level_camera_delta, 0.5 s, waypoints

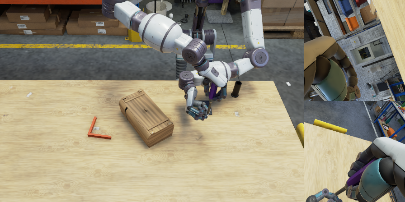R 288 914 893, -2 100 1, 89 3 -46, 19, tips 22 37 153, 33 77 155, 9 78 154. L 290 1064 886, 77 12 -63, 61 14 78, 0, tips 25 -50 133, 28 -65 136, 9 -54 86. Base. Camera 1260, 1 73 68, 100 -1 0

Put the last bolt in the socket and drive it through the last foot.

R500510501500500500485t501517495i498492498m500492497 L500500500t500500500i500501499m500500500
